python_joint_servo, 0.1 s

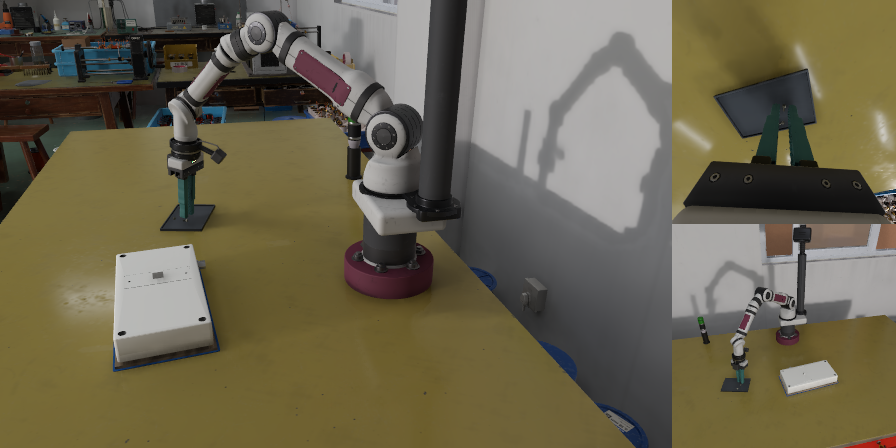R joints 43 54 78 -11 48 -21, 380 -347 792, 9 -7 -99, 58 82 0, 12. Camera 314 918 1303, -20 -89 -41, -97 22 0
arm.servo_j([0.746, 0.949, 1.364, -0.197, 0.839, -0.364])
arm.gripper.move(0.012)

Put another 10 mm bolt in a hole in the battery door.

arm.servo_j([0.746, 0.951, 1.364, -0.197, 0.836, -0.363])
